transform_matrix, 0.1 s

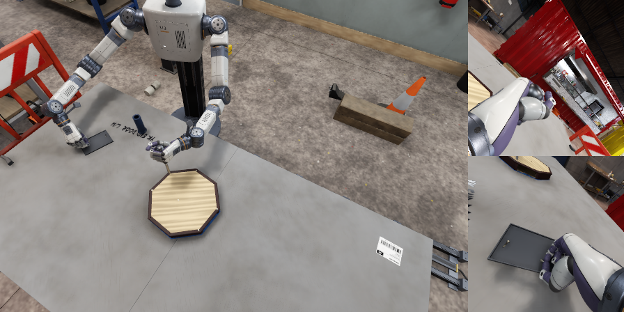R 613 -401 -2, -12 17 -98, 83 56 0, 0, tips 18 39 106, 19 52 108, 7 43 74, -10 40 66, -21 39 59. L 762 12 235, 7 -100 7, -99 -8 -15, 0, tips 36 -63 102, 20 -35 71, 5 -34 71, -9 -29 66, -21 -28 66. Base. Camera 1274 380 1048, -54 -1 -84, -9 99 5
right matrix: -0.545 0.830 -0.122 0.613 0.811 0.558 0.174 -0.401 0.212 -0.004 -0.977 -0.002; gripper: 0.000; thumb: 0.018 0.039 0.106; index: 0.019 0.052 0.108; middle: 0.007 0.043 0.074; ring: -0.010 0.040 0.066; little: -0.021 0.039 0.059
left matrix: -0.150 -0.986 0.073 0.762 0.054 -0.082 -0.995 0.012 0.987 -0.146 0.066 0.235; gripper: 0.000; thumb: 0.036 -0.063 0.102; index: 0.020 -0.035 0.071; middle: 0.005 -0.034 0.071; ring: -0.009 -0.029 0.066; little: -0.021 -0.028 0.066
base: 0.000 0.000 0.000

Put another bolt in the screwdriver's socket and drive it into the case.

right matrix: -0.544 0.830 -0.122 0.613 0.811 0.558 0.174 -0.401 0.213 -0.004 -0.977 -0.003; thumb: 0.018 0.042 0.104; index: 0.020 0.047 0.105; middle: 0.007 0.043 0.072; ring: -0.010 0.040 0.063; little: -0.020 0.039 0.056
left matrix: -0.147 -0.986 0.074 0.763 0.047 -0.081 -0.996 0.012 0.988 -0.142 0.058 0.234; thumb: 0.034 -0.066 0.101; index: 0.021 -0.043 0.055; middle: 0.005 -0.045 0.056; ring: -0.011 -0.041 0.056; little: -0.021 -0.041 0.046
